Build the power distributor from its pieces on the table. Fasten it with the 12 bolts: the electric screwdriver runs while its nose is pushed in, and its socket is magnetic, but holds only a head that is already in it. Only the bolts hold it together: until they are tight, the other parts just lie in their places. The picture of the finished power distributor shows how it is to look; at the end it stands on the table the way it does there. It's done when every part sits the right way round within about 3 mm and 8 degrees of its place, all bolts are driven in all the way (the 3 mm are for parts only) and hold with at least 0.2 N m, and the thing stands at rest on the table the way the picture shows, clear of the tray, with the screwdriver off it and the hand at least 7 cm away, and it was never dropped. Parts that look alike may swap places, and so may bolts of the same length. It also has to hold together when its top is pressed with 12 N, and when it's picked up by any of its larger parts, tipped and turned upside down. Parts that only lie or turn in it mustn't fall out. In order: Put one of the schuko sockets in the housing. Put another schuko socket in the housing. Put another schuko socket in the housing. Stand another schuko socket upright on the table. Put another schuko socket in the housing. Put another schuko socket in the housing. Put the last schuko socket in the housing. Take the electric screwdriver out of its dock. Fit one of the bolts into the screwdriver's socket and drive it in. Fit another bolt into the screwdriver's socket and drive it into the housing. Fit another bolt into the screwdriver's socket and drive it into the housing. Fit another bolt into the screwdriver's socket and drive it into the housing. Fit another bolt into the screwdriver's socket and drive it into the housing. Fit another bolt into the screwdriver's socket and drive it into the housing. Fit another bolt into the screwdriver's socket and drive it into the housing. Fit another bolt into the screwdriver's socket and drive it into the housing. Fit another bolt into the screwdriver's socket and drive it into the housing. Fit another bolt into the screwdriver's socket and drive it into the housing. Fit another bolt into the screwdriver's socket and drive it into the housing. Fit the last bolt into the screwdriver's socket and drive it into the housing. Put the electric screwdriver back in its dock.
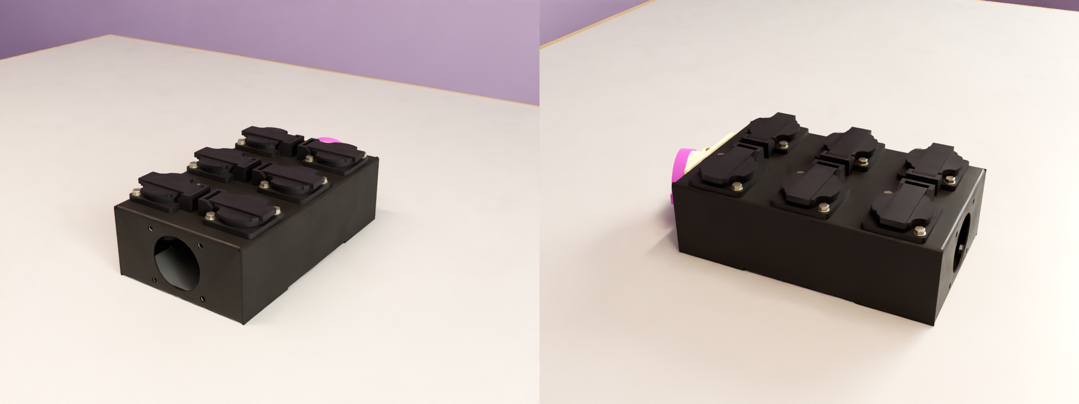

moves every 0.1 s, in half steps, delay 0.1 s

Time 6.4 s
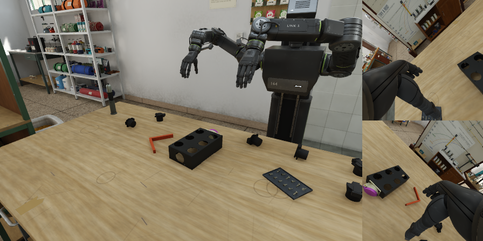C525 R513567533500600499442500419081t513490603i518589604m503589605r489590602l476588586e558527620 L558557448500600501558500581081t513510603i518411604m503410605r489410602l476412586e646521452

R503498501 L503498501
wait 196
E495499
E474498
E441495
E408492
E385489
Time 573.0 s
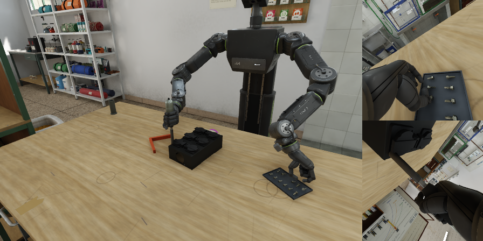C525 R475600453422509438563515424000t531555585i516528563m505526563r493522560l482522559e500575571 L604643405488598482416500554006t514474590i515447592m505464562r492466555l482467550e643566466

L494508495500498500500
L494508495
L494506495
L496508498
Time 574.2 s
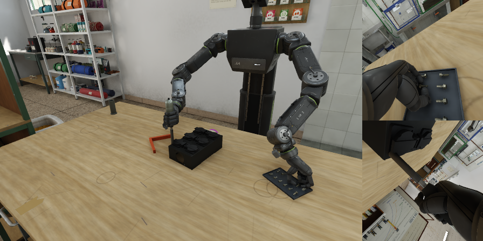C525 R475600453422509438563514424000t530555585i516528563m505526563r493522560l482522559e500575571 L602647403489598482415500553006t515474590i515447591m505464562r492466555l482467550e637569468

Lt500500501
hold
Rt498503499
hold
Lt500501501
Rt498504498
L502498503
hold
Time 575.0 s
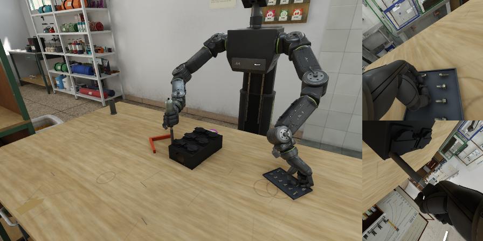C525 R475600453422509438563514424000t531555586i516528563m505526563r493522560l482522559e500575571 L602647403488598483415499553006t515474591i515447592m505464562r492466555l482467550e638569468

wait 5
Rm501512483
Ri501509482
hold
hold
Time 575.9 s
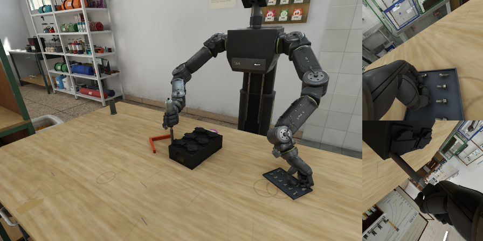C525 R475600453422509438563514424000t531555585i516528563m505526563r493522560l482522559e500575571 L602647403488598483415499553006t515474591i515447592m505464562r492466555l482467550e638568468

Lt499501500
Rm500512484
Rl500511479
hold
Ri502509482m499512484
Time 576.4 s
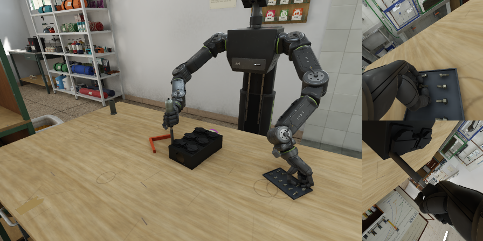C525 R475600453422509438563514424000t531555585i516528563m505526563r493522560l483523559e500575571 L602647403488598483415500553006t514474590i515447592m505464562r492466555l482467550e638569468

hold
Li500501500
Rt498505498
L501496502t500497499i500503499m500500499l500500499
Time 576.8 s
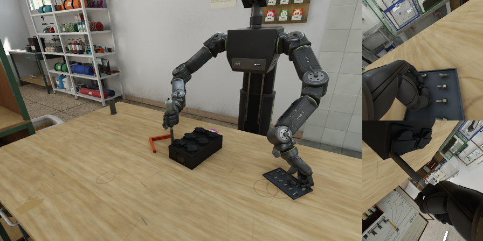C525 R475600453422509438563514424000t531555586i516528563m504526563r493522560l483523559e500575571 L602647403488598483415500553006t514474590i515448592m505464562r492466555l482467550e638569468

Rl499510479 Lt501494498i501505498m500500497r500500498l500500498
Rt498505497 Lt501493497i501506497
Lt501494498i501505498m500500497r500500497l500500498
L500498503m500500497l500500498
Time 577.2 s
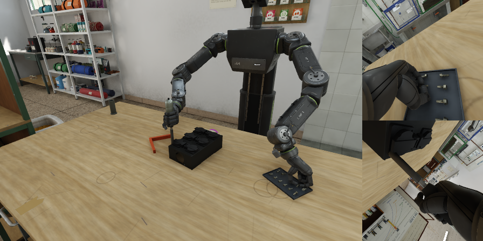C525 R475600453422509438563514424000t531555586i516528563m504526563r493522560l482522559e500575571 L602647403488598483415500553000t515468588i516454589m505464559r492466553l482467548e638568468

L500500503i500503500r500500498
Lt500497499m500500497r500500498l501500498
L501502504r500500498
L502502503t499498500m500500498r500500498l500500498
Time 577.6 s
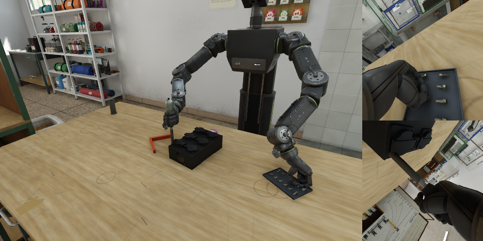C525 R475600453422509438563514424000t531555586i516528563m504526563r493522560l482522559e500575571 L602647403488598482415500553000t515467588i516454590m505464555r492466551l483467546e638569468

L502504503t499499501i500501500m500499498r500500498
L501498502t500500501m500499500r500499499l500499499
Li500500501m500500501l500499500
Rt497505496 Lm500500503r500499501l500500501
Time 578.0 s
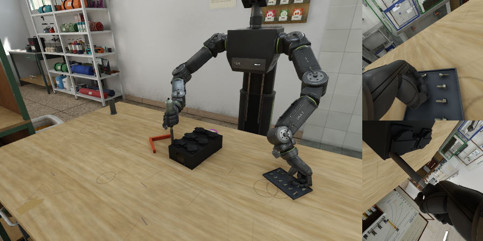C525 R475600453422509438563514424000t531555586i516528563m504526563r493522560l482522559e500575571 L602647403488598482415500553000t515467589i516454590m505463555r492466549l482466545e637569468

hold
Li500501500m500500502r500500502l500500501
L501498504l500500501
hold
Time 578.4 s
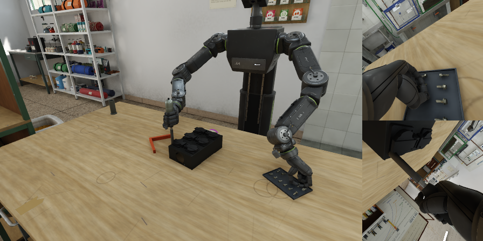C525 R475600453422509438563514424000t531555585i516528563m504526563r493522560l482522559e500575571 L602647403488598482415500553000t515467589i516454591m505463557r492465551l482466546e638569468

Rt498504498 Lm500500501l500500501
Lt500500501m500500502r500500501
Rm500512484 Li500500501l500500501
Lt500501501r500500502l500501501
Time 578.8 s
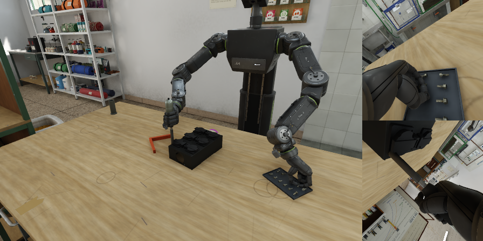C525 R475600453422509438563514424000t531555585i516528563m505526563r493522560l482522559e500575571 L602647403488598483415500553000t515468590i516454591m505463559r492465552l482466547e638569468

Lm500500501l500501501
Rt498504498 Li500499500m500500501l501500501
Lm500500502
Lr500501501l500500501
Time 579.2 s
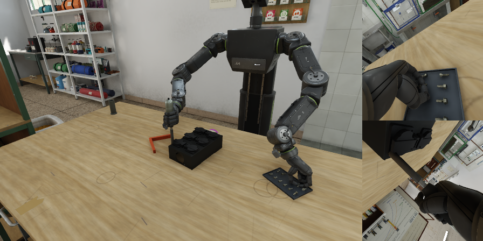C525 R475600453422509438563514424000t531555585i516528563m505526563r493522560l482522559e500575571 L602647403488598483415500553000t515468590i516453591m505463561r492466554l482467548e638569468

hold
Rt497503498 Lt499502500i499498500
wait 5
Rr498514483
hold
Rt498504499 L501498502t500498500i500503500
Lt501495499i501505499m500500499r500500499
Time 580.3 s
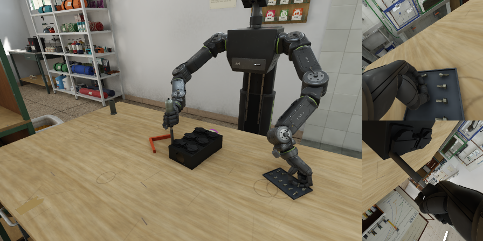C525 R475600453422509438563514424000t530555585i516528563m505526563r493523560l482522559e500575571 L602647403489598483415500553000t514469590i515452591m505463561r492466554l482467549e638569468

Lt501494498i501506498m500500497r500500497l501500498
Li501505498
Lm500500497
Lt500496498m500500497r500500498l500500498
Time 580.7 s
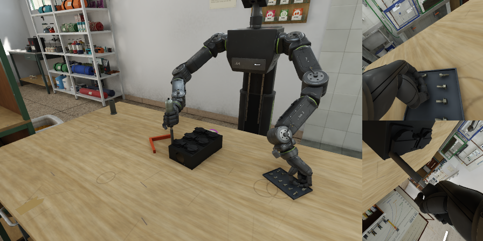C525 R475600453422509438563514424000t531554586i516528563m505526563r493523560l482522559e500575571 L602647403488598483415500553000t515467590i516455591m506463558r492466552l483467547e638569468

Rt498505497r499514482 L501500502r500500498
Lt500495498m500500497r500500498l500500498
Lr500500498l500499498
L501498504m500500498
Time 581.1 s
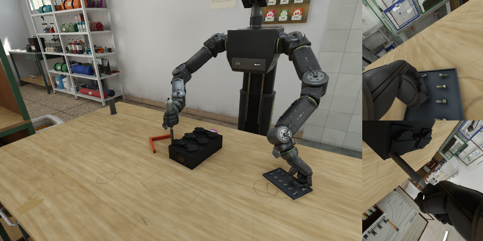C525 R475600453422509438563514424000t531555586i516528563m505526563r493523560l482522559e500575571 L602647403488598482415500553000t515467590i516455591m506463555r492467549l482467545e637569468

Lm500499498r499499498
Rt498505497 Ll500499499
L501500502
Rt498505496r498514482 Lr500499499
hold
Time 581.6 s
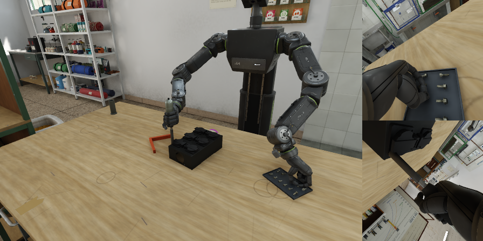C525 R475600453422509438563514424000t531555586i516528563m505526563r493523560l482522559e500575571 L602647403488598482415500553000t515466590i516455591m506462553r491466548l482465543e638569468

Lr500499500
Lr500499500
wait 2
Le502548526
Rt497504498 Lt501496498
hold
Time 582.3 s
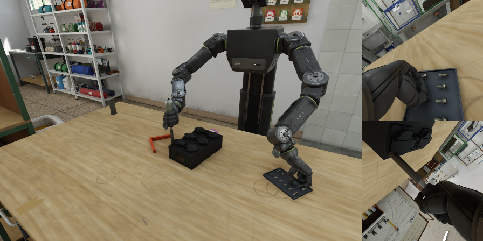C525 R475600453422509438563514424000t531555585i516528563m505526563r493523560l482522559e500575571 L601647403488598483416499554000t514466590i516455591m506462553r492464547l482465543e638573470

R501496502500500500500 L505500504497498500500
L502498503t501497498i501503498
L502494503i500502499m500500501
L501490502t500497499r500500501
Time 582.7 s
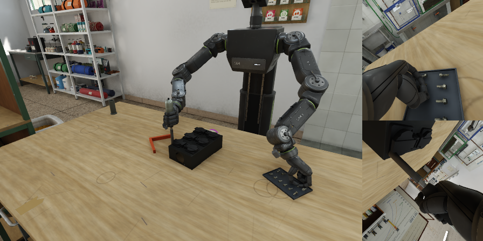C525 R475600453422509438563514424000t531555585i516528563m505526563r493523560l482522559e500575571 L602647403489598482415500553000t515467590i516455591m506462553r492464547l482465543e639575471

Rt498503498 L502486503t500498499m500501502l500500501
L504480509
R501498504 L509474516r500500501
Rt498504499 L513470520m500500501l500501501e531474485
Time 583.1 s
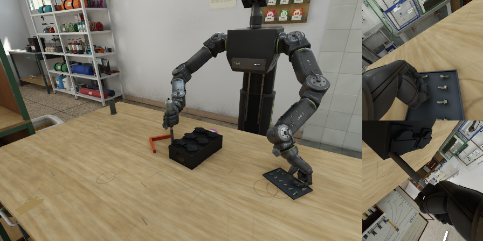C525 R475600453422509438563514424000t531555585i516528563m505526563r493523560l482522559e500575571 L602645404489598482415500553000t515467590i516455591m506463555r492464548l482465544e642574470

L514470522r500501501e529458479
L513478518m500500501r500501501
L508488511m500500501l501500501
Lr500500501
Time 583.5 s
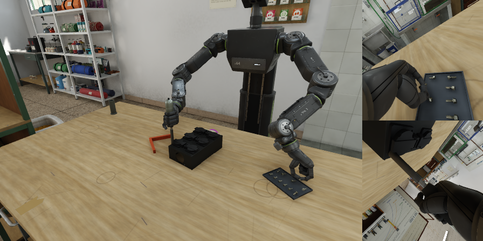C525 R475600453422509438563514424000t531554586i516528563m505526563r493523560l482522559e500575571 L605641406489598481415500553000t515467590i516455591m506463555r492465549l482466545e647568467

Lm500500501
hold
Rt497505497
hold
hold
hold
hold
Rt498505497
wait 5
Rt498505496
hold
hold
hold
Rl500511480
hold
Rt498504498
hold
hold
hold
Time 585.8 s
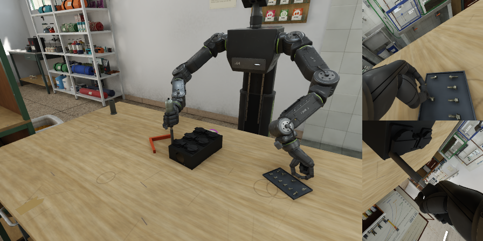C525 R475600453422509438563514424000t531555585i516528563m505526563r493522560l482523559e500575571 L605641407489598482415500553000t515467590i516455591m506463556r492465550l482466546e647568467

Rt497504498l499510479
hold
hold
hold
Rr499514481
hold
hold
hold
Rt498503499
hold
hold
Rr498514482
hold
hold
hold
hold
Rt498504498
hold
hold
hold
Rt497504497
hold
hold
hold
Rt498504498
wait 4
Lt499498500
hold
hold
hold
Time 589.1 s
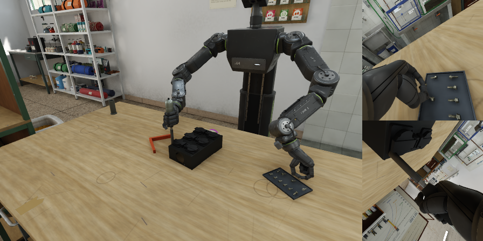C525 R475600453422509438563514424000t531555585i516528563m505526563r493522560l482523559e500575571 L605641407489598482415500553000t514466590i516455591m506463556r492465550l482466546e647568467

hold
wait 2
Lt501498499
hold
R501496502 L499498506502506499500e496492495
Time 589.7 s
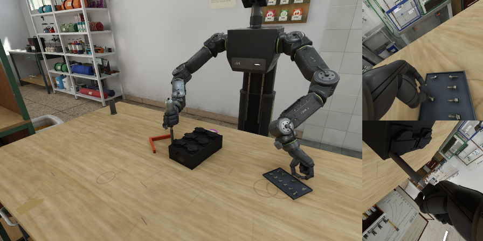C525 R475600453422509438563514424000t531555585i516528563m505526563r493522560l482523559e500575571 L605641407489598482415500553000t514466590i516455592m506463556r492465550l482466546e647568467

R501494502 L496498515504514495500
R502492503 L491498524507528492500e506474488
L485496536510540487500e506466485
R502486503 L482494543512550486500e505458484
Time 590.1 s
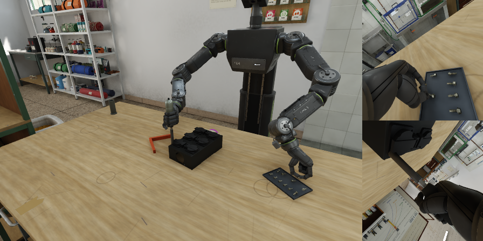C525 R475600453422509438563514424000t531555585i516528563m505526563r493522560l482523559e500575571 L603641409490598485421501561000t515466590i516455591m506463556r492465550l482466546e648565466

R502480503 L481496549515554484500
R502474503 L481498549515554484500
R502472503 L480500547514556482500t500498499e505484494
R507472502503498498500l499510479 L477498547511556482500
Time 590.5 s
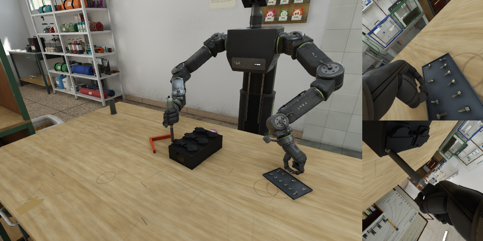C525 R475597453422509438563514424000t531555585i516528563m505526563r493522560l482523559e498572571 L600641417496600495443502582000t515466590i516455591m506463556r492465550l482466546e650560464

R515474504502496496500 L477496547508556481500
R524478505502496493500 L478498551506556481500
R533482508504494492500 L478498551503554480500
R540486507506494491500 L478500551501556477500
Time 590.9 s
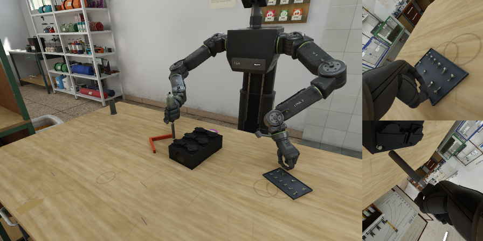C525 R478593454424511436564514425000t531555585i516528563m505526563r493522560l482522559e496568572 L597641425507600499474503596000t515466590i516455591m506463556r492465550l482466546e651558464

R545490507506492491500 L477500549499556478500e489492496
R551492505506492488500 L477500549499556478500
R556494505506490488500 L479500548499554478500
R562494506506490485500 L478500551498554477500
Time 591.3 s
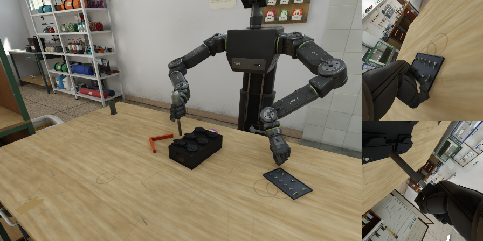C525 R486592454427517434568512428000t531555585i516528563m505526563r493522560l482522559e494565572 L593641433519598494506504600000t515466590i516455591m506463556r492465550l482466546e650557463

R565496507506488485500 L478500551498556477500
R565496507506488485500 L478500551497556480500e483492498
R564496505508488487500 L479502553496556481500
R564496505509488486500 L481502552493556480500
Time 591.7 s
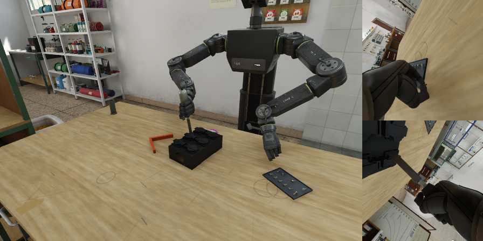C525 R496592455433525430574509433000t531555585i516528563m505526563r493522560l482522559e493562572 L590641440528595485539503592000t515466590i516455591m506463556r492465550l482466546e648556463

R564496505509488486500 L482502553491554482500
R565496507509488486500 L482500553488554484500
R565496507509488488500t498505498 L481500554485556486500
R566494508509488488500 L481500554482556489500
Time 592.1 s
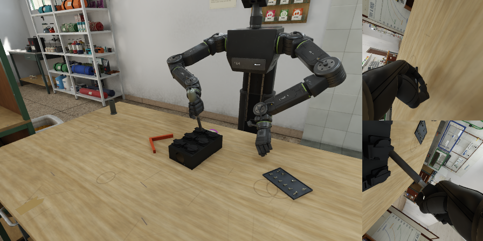C525 R509592455441534427579506439000t531555585i516528563m505526563r493522560l482522559e492559570 L586641450530589467569503572000t515466590i516455591m506463556r492465550l482466546e646556463

R566494508510490487500 L483502555480556490500
R565494507509490486500 L485502554480556490500e505520506
R565498507510490487500 L485500554482556489500e517530510
R565498507510488487500l500511478 L485500554482554489500e528536514
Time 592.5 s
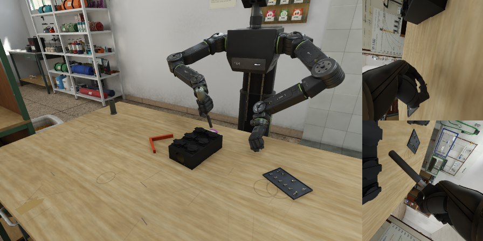C525 R518592456447540425583504444000t531555586i516528563m505526563r493522560l482522559e493556568 L583641457523584450587504549000t515466590i516455591m506463556r492465550l482466546e647559463

R565498507510488487500r498514482 L485502554481554492500e531538515
R562500506509488488500t498505496 L487502552480556493500
R558508507509490488500 L485502551480556493500e520520510
R555514507510490490500 L485502551479556496500e523520511
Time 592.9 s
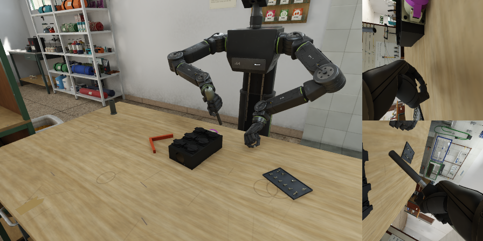C525 R529593457455547424586501449000t531555586i516528563m505526563r493522560l483522559e494554564 L580641465510576436598503518000t515466590i516455591m506463556r492465550l482466546e651564465

R555516507510490490500 L485502551479556498500
R554520505508490491500 L485502551480556503500
R551526505507492492500 L485500551481556504500e522512509
R546536505507492492500 L487500550479556506500
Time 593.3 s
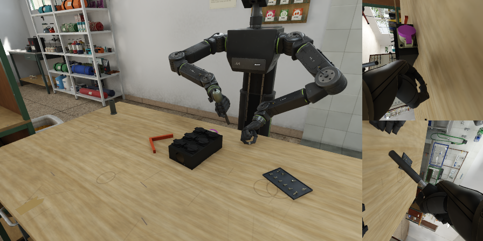C525 R538596457462553425589499454000t531555585i516528563m505526563r493522560l483522559e496555561 L576642473488568427599502485000t515466590i516455591m506463556r492465550l482466546e654566467

R544542505507492492500t498504498m500512483 L487502550479556506500
R539544506507492492500 L487502547480554507500e519508508
R536544508507494492500 L489504543482550506500e523512511
R534542509505494494500l499510479 L493508535486540505500
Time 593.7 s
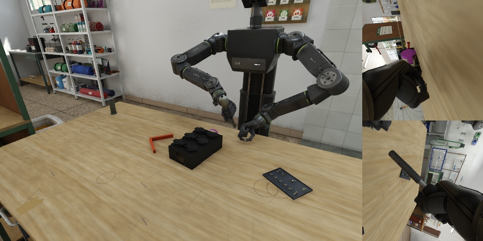C525 R546604457467558425591497458000t531555585i516528563m505526563r493522560l483522559e499559559 L573641481462558428589501455000t515466590i516455591m506463556r492465550l482466546e658568468

R532540509506496495500t497504498 L498518524491526504500
R532538509505496496500 L501520514
R528538511505496496500 L500516507
R524536512 L501510504
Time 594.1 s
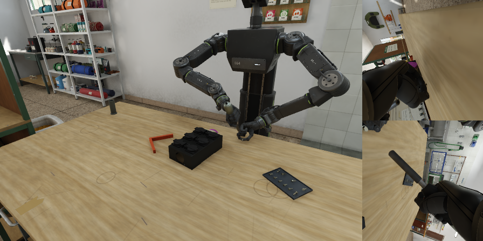C525 R551611458471561426592496460000t531555585i516528563m505526563r493522560l482522559e502564558 L572644485451553431581500442000t515466590i516455591m506463556r492465550l482466546e659570470

R521530514 L501506504
R519526516 L500504503
R516524515
R515522516
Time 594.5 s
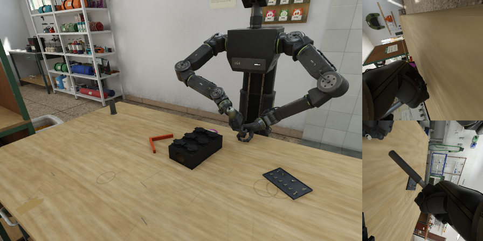C525 R555617460472562426592495461000t531555585i516528563m505526563r493522560l482522559e504569559 L572646485451553431581500442000t515466590i516455591m506463556r492465550l482466546e658571470

R510520517m500512484 L501500502
R510518517
R510518517 Li500502499
R510514513
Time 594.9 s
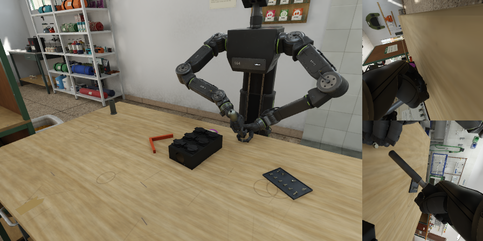C525 R556621462472562426592495461000t531555585i516528563m505526563r493522560l482522559e505573560 L572646485451553431581501442000t515466590i516455591m506463556r492465550l482466546e658571470

Lt500498499
hold
hold
hold
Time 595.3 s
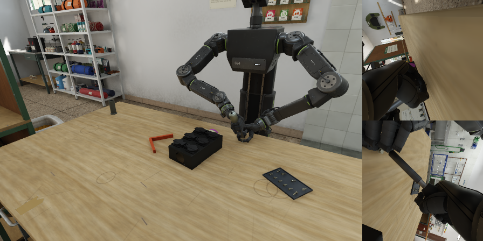C525 R557622463472562426592495461000t531555585i516528563m505526563r493522560l482522559e505574561 L572646485451553431581500442000t514466590i516455591m506463556r492465550l482466546e658571470

Rr499514482l500511479
hold
Rt498503498
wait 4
Rl499510479
hold
hold
Rt498504498
Rm499512484
hold
Lt501498499
Rr498514483
hold
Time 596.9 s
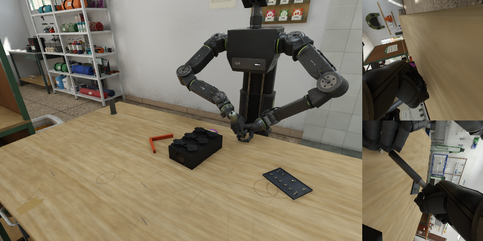C525 R557622463472562426592495461000t531555585i516528563m504526563r493522560l482522559e505574561 L572646485451553431581500442000t515466590i516455591m506463556r492465550l482466546e658571470

hold
Rm500512484
hold
hold
hold
hold
Rr498514482
hold
hold
Rt498505498
hold
hold
Rm500512484
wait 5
Rr499514482
Rt497505496
Lt501496498i501504498
Lt501494497i501506497m500500499r500499499l500500499
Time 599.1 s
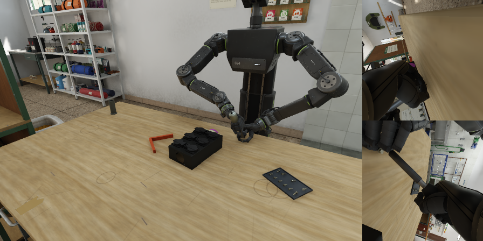C525 R557622463472562426592495461000t531555585i516528563m505526563r493523560l482522559e505574561 L572646485451553431581500442000t515466590i516455591m506463556r492465550l482466546e658571470

L502500503m500500498r500499498
Ll500500498
Rt498504498 L500502503m500500498r500499498
L500502503m500499498l500499499
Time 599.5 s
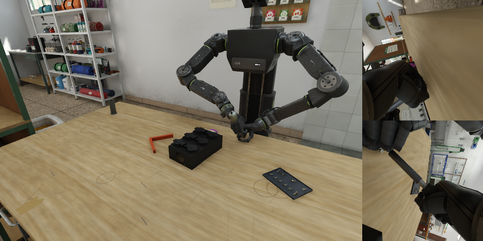C525 R557622463472562426592495461000t531555585i516528563m505526563r493523560l482522559e505574561 L572646485451553431581500442000t515466590i516455592m506463554r492464548l482466544e659571470

Rr498514482 Ll500499499
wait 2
Lr499500499
hold
Rt498504498
